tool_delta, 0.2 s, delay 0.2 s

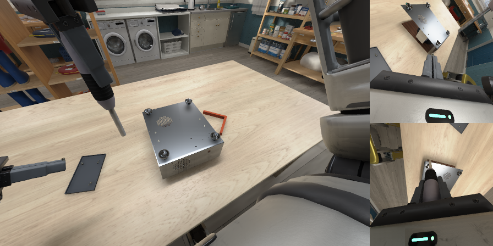R -137 90 198, 8 99 10, -77 0 64, 31. L -276 271 138, 71 47 52, 70 -42 -58, 2. Base. Head -27 45. Camera 499, 0 71 71, 100 0 0

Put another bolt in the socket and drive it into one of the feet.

R555520511498500485470 L496526544491526550498 B500500500
